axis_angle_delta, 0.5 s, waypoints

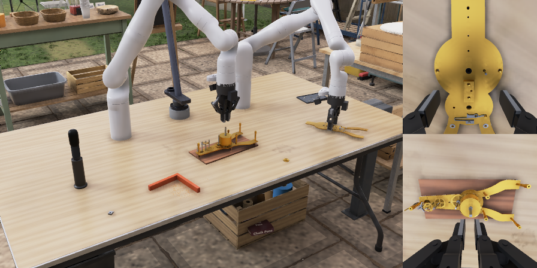R 408 -9 153, 0 0 -100, -7 100 0, 14. L 500 523 17, 3 -5 -100, -49 87 -6, 85. Camera 1775 -952 876, -77 47 -44, 52 85 -1

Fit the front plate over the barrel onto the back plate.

right position: 0.0 0.0 0.0; rotation: -0.92 0.39 -0.01 0.5
left position: 0.0 0.0 0.0; rotation: -0.06 -1.00 -0.04 0.5; gripper: 4.8
